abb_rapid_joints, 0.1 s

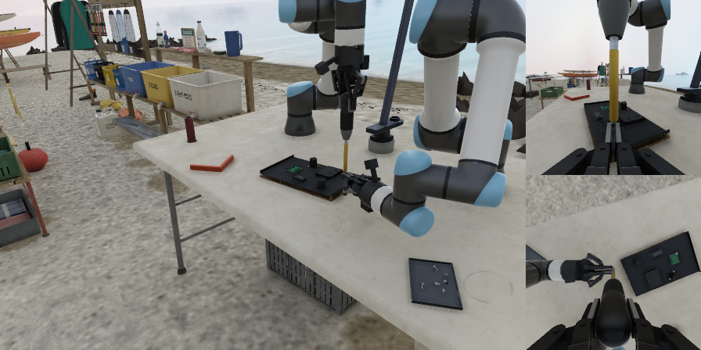R joints 47 33 50 83 90 62, 451 202 321, 0 0 -100, -26 -97 0, 36. L joints -21 32 115 57 36 0, 456 221 97, -25 -97 0, -97 25 0, 3. Camera 1263 898 590, -54 -73 -41, -79 61 -6
T_ROB_R: MoveAbsJ [47.4,33.5,50.0,83.1,90.0,62.4], vmax, fine, tool0;
T_ROB_R: g_MoveTo 36.1;
T_ROB_L: MoveAbsJ [-21.2,31.9,114.8,56.7,35.9,0.3], vmax, fine, tool0;
T_ROB_L: g_MoveTo 2.7;

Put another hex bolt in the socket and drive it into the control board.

T_ROB_R: MoveAbsJ [47.4,33.6,50.1,83.3,90.1,62.4], vmax, fine, tool0;
T_ROB_R: g_MoveTo 20.6;
T_ROB_L: g_MoveTo 3.6;
